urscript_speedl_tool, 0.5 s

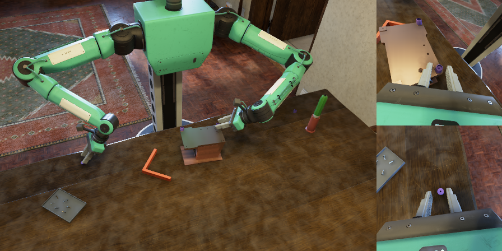R -429 1051 841, -58 79 -21, -35 0 94, 32. L 163 954 966, -75 61 26, 32 0 95, 30. Camera 1096, 2 71 71, 100 -2 0

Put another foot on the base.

speedl(in_tool([-0.006, 0.001, 0.022, 0.02, 0.00, 0.00]), a=5) # right
rq_move(181) # right
speedl(in_tool([0.017, 0.011, -0.045, 0.00, -0.02, 0.00]), a=5) # left
rq_move(184) # left
